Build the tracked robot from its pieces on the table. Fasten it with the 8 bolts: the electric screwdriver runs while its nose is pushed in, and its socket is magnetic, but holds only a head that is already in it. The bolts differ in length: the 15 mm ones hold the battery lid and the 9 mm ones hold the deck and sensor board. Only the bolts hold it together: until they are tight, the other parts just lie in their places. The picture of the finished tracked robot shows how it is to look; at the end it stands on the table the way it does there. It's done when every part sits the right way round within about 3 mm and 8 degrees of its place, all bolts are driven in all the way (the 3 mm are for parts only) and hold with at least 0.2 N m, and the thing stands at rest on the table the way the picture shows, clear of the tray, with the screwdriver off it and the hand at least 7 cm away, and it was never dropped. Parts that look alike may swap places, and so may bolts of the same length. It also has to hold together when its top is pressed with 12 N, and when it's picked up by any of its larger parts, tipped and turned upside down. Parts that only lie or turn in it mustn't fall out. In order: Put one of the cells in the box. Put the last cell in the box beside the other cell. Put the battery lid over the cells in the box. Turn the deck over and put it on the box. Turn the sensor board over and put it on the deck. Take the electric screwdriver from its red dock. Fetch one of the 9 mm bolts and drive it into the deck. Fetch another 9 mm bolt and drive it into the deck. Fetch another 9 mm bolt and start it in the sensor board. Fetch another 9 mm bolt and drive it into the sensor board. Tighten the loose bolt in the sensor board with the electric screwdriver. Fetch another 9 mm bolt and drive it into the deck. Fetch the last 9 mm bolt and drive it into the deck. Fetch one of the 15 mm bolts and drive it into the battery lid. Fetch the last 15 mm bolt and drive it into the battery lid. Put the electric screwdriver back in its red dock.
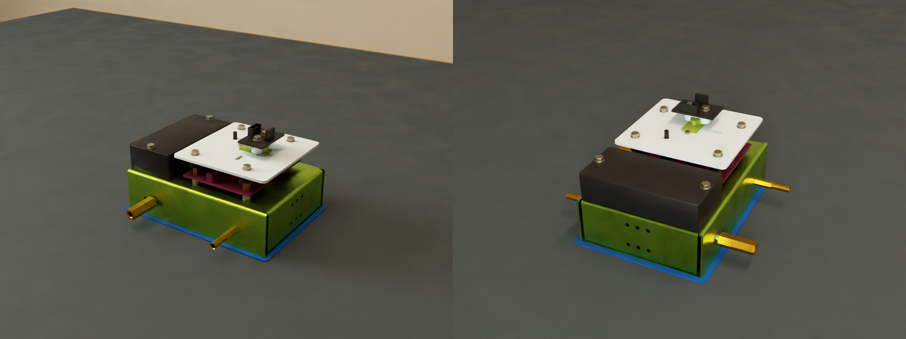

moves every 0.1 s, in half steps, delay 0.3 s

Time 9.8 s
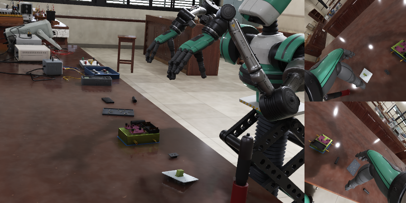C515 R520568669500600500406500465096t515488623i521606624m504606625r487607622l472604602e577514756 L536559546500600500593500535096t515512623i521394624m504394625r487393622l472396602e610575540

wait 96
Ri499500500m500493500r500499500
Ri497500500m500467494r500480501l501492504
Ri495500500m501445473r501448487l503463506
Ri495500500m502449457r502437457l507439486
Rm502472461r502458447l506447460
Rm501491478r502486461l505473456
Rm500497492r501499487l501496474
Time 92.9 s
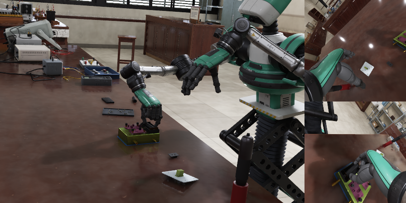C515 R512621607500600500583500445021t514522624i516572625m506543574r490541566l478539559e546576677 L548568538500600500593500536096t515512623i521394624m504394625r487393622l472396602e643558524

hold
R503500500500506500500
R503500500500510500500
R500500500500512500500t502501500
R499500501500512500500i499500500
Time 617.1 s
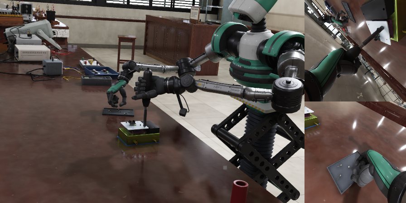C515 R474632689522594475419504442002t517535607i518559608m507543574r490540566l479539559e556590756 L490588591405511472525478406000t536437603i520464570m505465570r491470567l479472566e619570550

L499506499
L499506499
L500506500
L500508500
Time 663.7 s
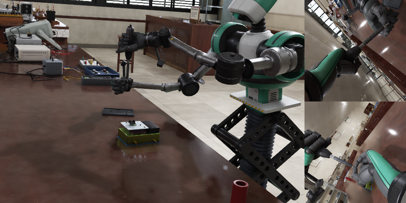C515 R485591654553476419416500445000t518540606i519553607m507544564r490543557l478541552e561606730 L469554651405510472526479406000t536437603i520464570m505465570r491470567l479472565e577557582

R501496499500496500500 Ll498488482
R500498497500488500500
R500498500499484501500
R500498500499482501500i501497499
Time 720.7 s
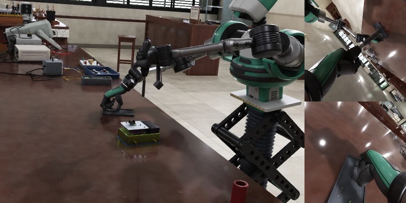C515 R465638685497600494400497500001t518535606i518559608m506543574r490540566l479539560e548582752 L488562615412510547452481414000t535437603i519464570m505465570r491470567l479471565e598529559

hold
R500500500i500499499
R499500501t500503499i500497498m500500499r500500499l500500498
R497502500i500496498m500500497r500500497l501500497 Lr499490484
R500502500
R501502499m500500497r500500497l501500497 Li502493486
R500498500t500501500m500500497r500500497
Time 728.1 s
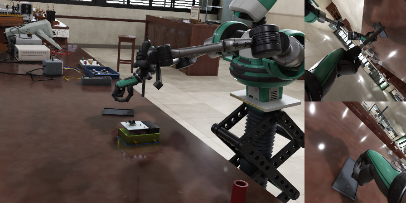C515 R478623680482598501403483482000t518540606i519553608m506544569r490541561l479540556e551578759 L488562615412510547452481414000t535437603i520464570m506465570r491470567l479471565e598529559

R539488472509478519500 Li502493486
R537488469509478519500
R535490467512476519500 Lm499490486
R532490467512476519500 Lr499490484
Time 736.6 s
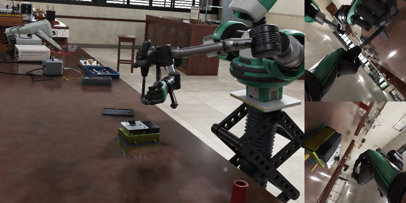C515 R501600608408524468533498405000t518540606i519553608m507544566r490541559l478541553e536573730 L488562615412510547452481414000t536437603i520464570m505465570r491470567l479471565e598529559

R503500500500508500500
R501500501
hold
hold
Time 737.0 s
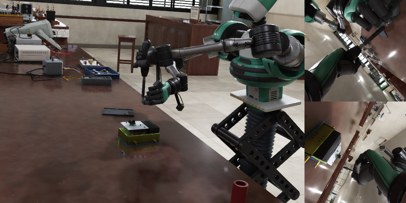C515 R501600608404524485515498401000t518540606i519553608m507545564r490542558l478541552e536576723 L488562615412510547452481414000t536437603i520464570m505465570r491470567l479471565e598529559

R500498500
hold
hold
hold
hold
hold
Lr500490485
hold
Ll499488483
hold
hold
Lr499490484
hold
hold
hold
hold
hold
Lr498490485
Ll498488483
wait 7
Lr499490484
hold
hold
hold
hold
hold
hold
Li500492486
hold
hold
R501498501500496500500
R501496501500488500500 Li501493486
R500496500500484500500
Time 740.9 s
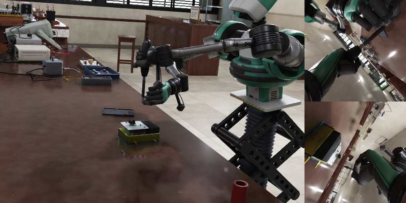C515 R500600608404524485515498401000t518540606i519553608m507545564r490542558l478541552e536576723 L488562615412510547452481414000t535437603i519464570m505465570r491470567l479471565e598529559

R500494500500482500500t501504498
R500494503500482500500
R500494503499482501500 Lr500490485
R501496501499484501500
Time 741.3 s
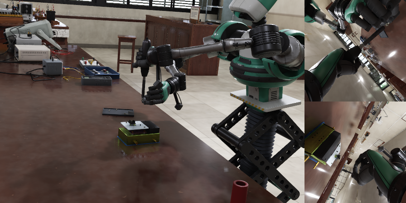C515 R501600608406524477523498403000t518540606i519553608m507545564r490542558l478541552e536575726 L488562615412510547452481414000t535437603i519464570m505465570r491470567l479471565e598529559

R501496501500488500500 Li502493486
R501496501
R501494501
R500494500500506500500
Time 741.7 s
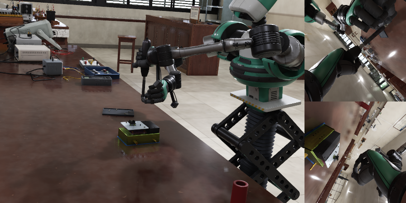C515 R501599608409523466535498406000t518540606i519553608m507545564r490542558l478541552e536573730 L488562615412510547452481414000t535437603i519464570m505465570r491470567l479471565e598529559

R501494499500514500500 Lr499490484
R503494497500514500500
R501494499500512500500e498498486
R500496500500504500500
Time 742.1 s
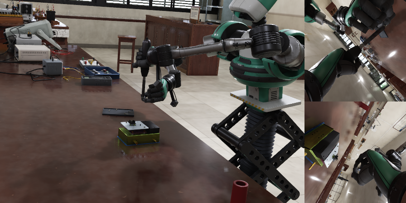C515 R500598608409523467533498406000t518540606i519553608m507545564r490542558l478541552e535572731 L488562615412510547452481414000t536437603i520464570m506465570r492470567l479471565e598529559

R501496501500496500500
R500498503500488500500 Li501493486r498490484
R500496503500484500500
R500496503500482500500
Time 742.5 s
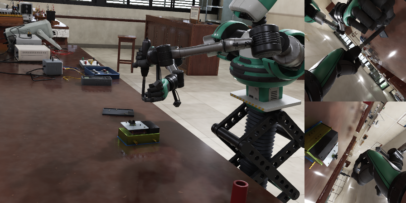C515 R501597608407524472528498404000t518540606i519553608m507545564r490542558l478541552e535572728 L488562615412510547452481414000t536437603i520464570m506465570r491470567l479471565e598529559

R501496501500480500500
R500498500500482500500
R500498500500486500500
R500498500500496500500
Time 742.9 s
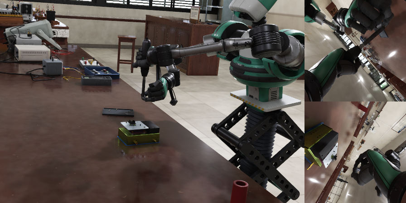C515 R501597608411524462539498408000t518540606i519553608m507545564r490542558l478541552e535570731 L488562615412510547452482414000t536437603i520464570m505465570r491470567l479471565e598529559

R500498500500506500500 Ll499488483
R501498499500514500500
R501498499500516500500
R501498499499516501500 Lr499490485
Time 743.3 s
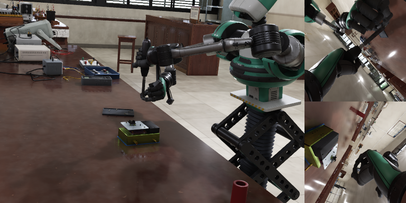C515 R501597608413524457544498410000t518540606i519553608m507545564r490542558l478541552e535569733 L488562615412510547452481414000t536437603i520464570m505465570r491470567l479471565e598529559

R503498500499512501500
R501500501500504500500
R501502501500496500500
R501506501
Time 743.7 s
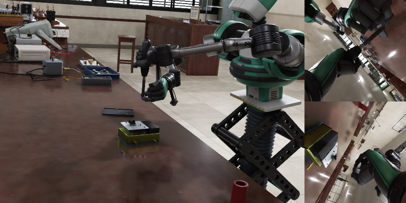C515 R501597608409523465535498406000t518540606i519553608m507545564r490542558l478541552e535571731 L488562615412510547452481414000t536437603i520464570m505465570r491470567l479471565e598529559

R501508501
R500508500
R501508501
R501508501
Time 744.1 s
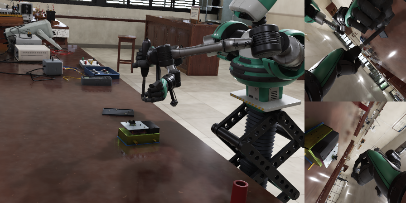C515 R501598608409523465536498407000t518540606i519553608m507545564r490542558l478541552e535572731 L488562615412510547452481414000t536437603i520464570m505465570r491470567l479471565e598529559

R501506501500498500500
Ll498488483
hold
R500500500
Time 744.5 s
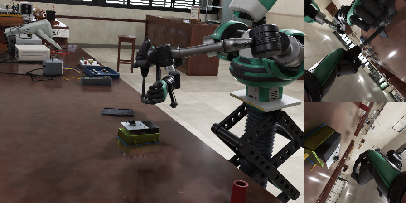C515 R501600608409523464536498407000t518540606i519553608m507545564r490542558l478541552e536573731 L488562615412510547452481414000t536437603i520464570m505465570r491470567l479471565e598529559

Lr500490484
hold
hold
hold
hold
hold
Lr499490484
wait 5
Lr498490485
hold
hold
hold
hold
Ll499488483
hold
hold
hold
hold
Lr499490484
Li500492486
hold
hold
hold
Li501493486
Ll498488483
hold
Rt499504497
hold
hold
Li502493486
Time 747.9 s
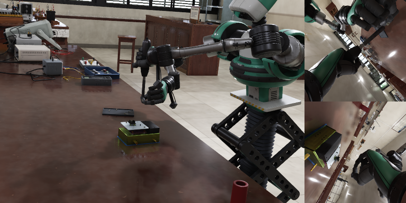C515 R501600608410523464537498407000t518540606i519553608m507545564r490542558l478541552e536573731 L488562615412510547452481414000t535437603i519464570m505465570r491470567l479471565e598529559

hold
Rt501504498 Lr500490485
hold
hold
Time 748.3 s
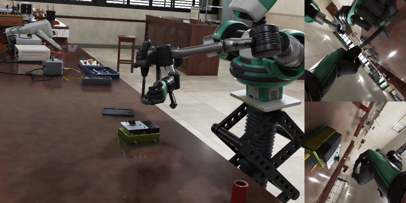C515 R501600608410523464537498407000t517540606i519553608m507545564r490542558l478541552e536573731 L488562615412510547452481414000t535437603i520464570m505465570r491470567l479471565e598529559

hold
Ll499488483
R503498500500498500500 L503498503499506499500r499490484
R503498500500492500500 L505498506499516499500
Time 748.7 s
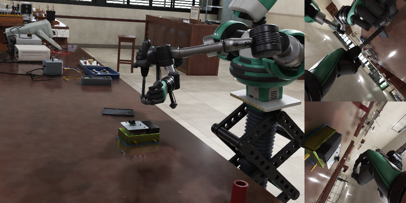C515 R501600608410523464537498407000t518540606i519553608m507545564r490542558l478541552e536573731 L488562615412510547452481414000t536437603i520464570m506465570r492470567l479471565e598529559

R501498501500490500500 L507498507499522499500
R500498503500488500500 L505498509500522500500i501493486
L504498507500518500500
R501498501500496500500
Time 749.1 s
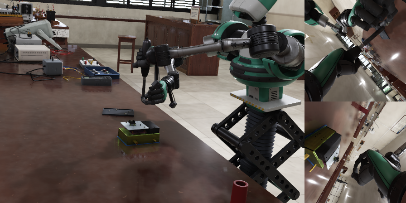C515 R501600608411523461540498408000t518540606i519553608m507545564r490542558l478541552e536573731 L489562616416510553446481418000t536437603i520464570m506465570r491470567l479471565e596529560

L501496501r498490485l498488483
hold
hold
hold
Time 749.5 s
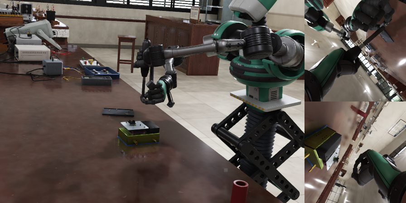C515 R501600608413523456544498410000t518540606i519553608m507545564r490542558l478541552e536572733 L490562618422510562438481424000t536437603i520464570m505465570r491470567l479471565e592531564

hold
hold
hold
hold
hold
hold
hold
Lr499490484
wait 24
Li500492486r500490485
hold
hold
hold
Li501493486
Lr499490485
hold
Rt501504498
hold
hold
hold
R500498500 Li502493486
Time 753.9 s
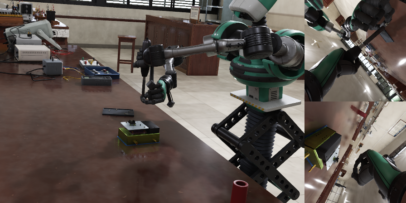C515 R501600608413523457544498410000t518540606i519553608m507545564r490542558l478541552e536572733 L490562618422510562438481424000t535437603i519464570m505465570r491470567l479471565e592531563

R501494499 Lr498490484
R501490499
R501490499
R500492500500502500500
R501494499500510500500e495494491
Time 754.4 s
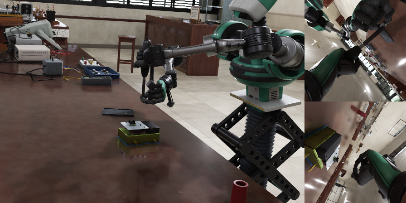C515 R501599608413523457544498410000t518540606i519553608m507545564r490542558l478541552e536571733 L490562618422510562438481424000t536437603i520464570m505465570r491470567l479471565e592531563

R503494500500514500500
R503494500500514500500
R500494500
R500496500500500500500
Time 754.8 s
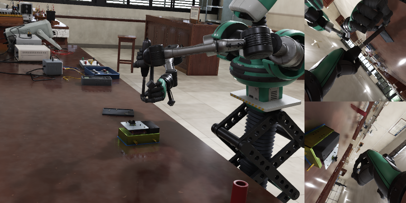C515 R501598608412523459542498409000t518540606i519553608m507545564r490542558l478541552e535570732 L490562618422510562438481424000t536437603i520464570m505465570r491470567l479471565e592531563

R499496501500492500500 Li501493486
R500496503500486500500 Lr499490485
R500496503500482500500
R500498500500482500500
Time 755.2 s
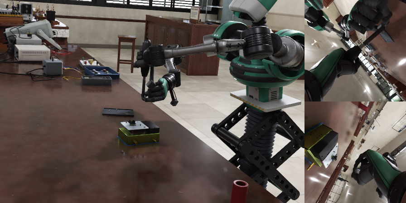C515 R501597608410524463537498407000t518540606i519553608m507545564r490542558l478541552e535570731 L490562618422510562438481424000t536437603i520464570m505465570r491470567l479471565e592531563

R500498500500482500500
R501498501500482500500
hold
R501496501500502500500
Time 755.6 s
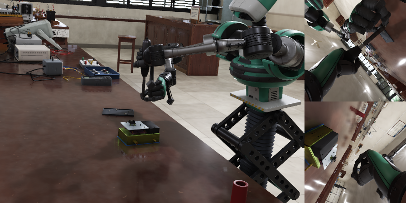C515 R501597607415524453548498412000t518540606i519553608m507545564r490542558l478541552e535568734 L490562618422510562438481424000t536437603i520464570m505465570r491470567l479471565e592531563

R501496499500510500500
R501498499500516500500
R501498499500518500500
R501498501500514500500
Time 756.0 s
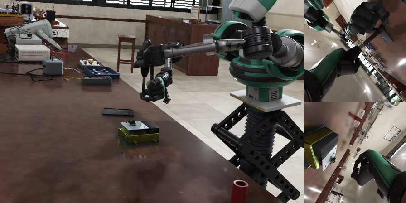C515 R501596607417524449552498414000t519540606i519553608m507545564r490542558l478541552e535568735 L490562618422510562438481424000t536437603i520464570m505465570r491470567l479471565e592531563

R501498501
R501500501500500500500
R501504501500496500500
R500508500
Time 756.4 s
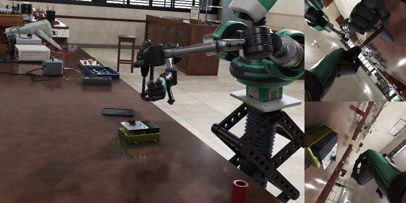C515 R501596608413524458543498410000t519540606i519553608m507545564r490542558l478541552e535569733 L490562618422510562438481424000t536437603i520464570m505465570r491470567l479471565e592531563

R499510501
R501508501
R501506501
R503506500
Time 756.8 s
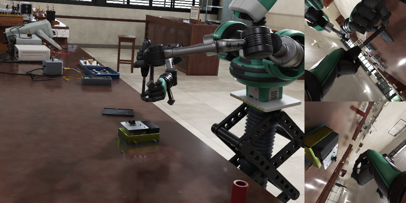C515 R501597608413524457544498410000t519540606i519553608m507545564r490542558l478541552e535570733 L490562618422510562438481424000t536437603i520464570m505465570r491470567l479471565e592531563

R503504500
hold
R500500500
Lr500490484
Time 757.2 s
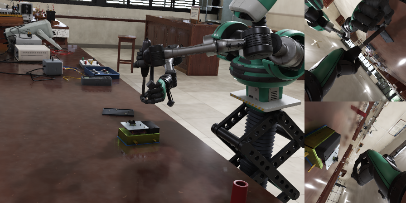C515 R501599608413524457544498410000t519540606i519553608m507545564r490542558l478541552e535571733 L490562618422510562438481424000t536437603i520464570m505465570r491470567l479471565e592531563

hold
hold
hold
hold
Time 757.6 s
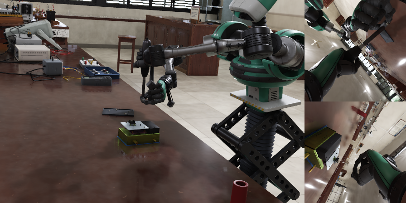C515 R501600608413524457544498410000t519540606i519553608m507545564r490542558l478541552e536571733 L490562618422510562438481424000t536437603i520464570m505465570r491470567l479471565e592531563

Lr499490484
hold
hold
hold
hold
hold
Lr498490484
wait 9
Ll499488482
Lr499490485
hold
hold
hold
hold
hold
hold
Ll498488483
hold
hold
hold
Rt499504497
hold
hold
hold
L501494501
L501482501
L503468500
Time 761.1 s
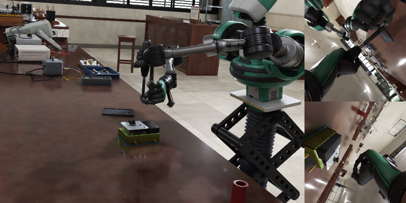C515 R501600608413524457544498410000t518540606i519553608m507545564r490542558l478541552e536571733 L490562618422510562438481424000t536437603i520464570m505465570r491470567l479471565e592531563

Rt501504498 L506450500500498500500
L511438500501496504500
L523424501503494506500e535464482
L535420500505490506500
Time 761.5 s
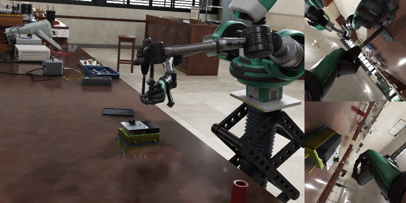C515 R501600608413524457544498410000t517540606i519553608m507545564r490542558l478541552e536571733 L490558618422509562438481424000t536437603i520464570m505465570r491470567l479471565e593530563

L558428498507486505500
L578454493508482500500i500492486e595482450
L590474491513482496500r500490484
L594496489516486494500l499488483
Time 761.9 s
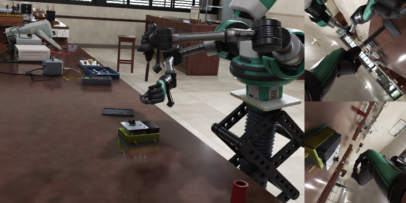C515 R501599608413524457544498410000t518540606i519553608m507545564r490542558l478541552e536571733 L494543618418504558443481420000t536437603i520464570m505465570r491470567l479471565e600523559

L591516489519492494500e592532461
L584542490523498495500i501493486
L568564491525504501500
R501504501500500500500 L550584492524504505500
